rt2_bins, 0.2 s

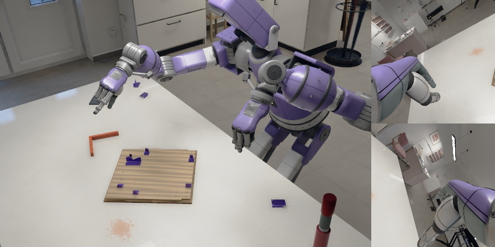R 723 -97 337, 57 -8 -82, 64 67 37, 72, tips 15 -12 123, 15 105 124, 6 44 74, -10 40 66. L 471 331 319, 0 0 -100, -97 -25 0, 5, tips 15 -32 124, 15 -62 125, 7 -44 74, -10 -41 66. Base. Camera 1060 1007 983, -43 -72 -55, -84 54 -6

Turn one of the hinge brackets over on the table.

0 128 79 199 126 94 103 64 128 128 128 128 128 128 128 128 128 128 128 128 128 128 128 128 128 128 241 128 128 128 128 128 128 128 128 128 128 128 128 128 128 128
